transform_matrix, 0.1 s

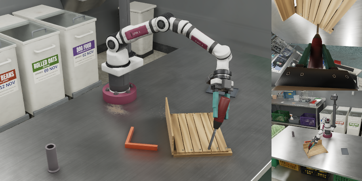R 616 -71 156, 34 -54 -77, 50 80 -33, 36. Camera 1293 -1259 952, -61 65 -45, 74 67 -3
matrix: -0.797 0.496 0.345 0.616 0.267 0.801 -0.535 -0.071 -0.542 -0.334 -0.771 0.156; gripper: 0.036

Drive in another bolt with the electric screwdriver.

matrix: -0.804 0.486 0.344 0.619 0.231 0.787 -0.572 -0.062 -0.548 -0.380 -0.745 0.152; gripper: 0.000
